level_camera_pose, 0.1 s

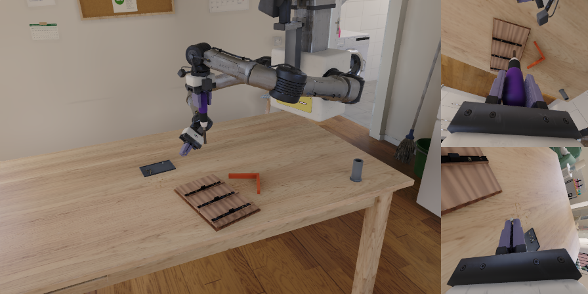R -188 655 1328, -47 54 -70, -69 -72 -9, 2. L -84 392 1208, -1 100 0, 80 1 61, 34. Base. Camera 763, -2 43 90, 100 4 0
R453664582453554430431428491002 L479598552499600500580501561034 B500500500

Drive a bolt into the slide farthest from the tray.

R457662579451541423432427505005 L479598552499600500580501561001
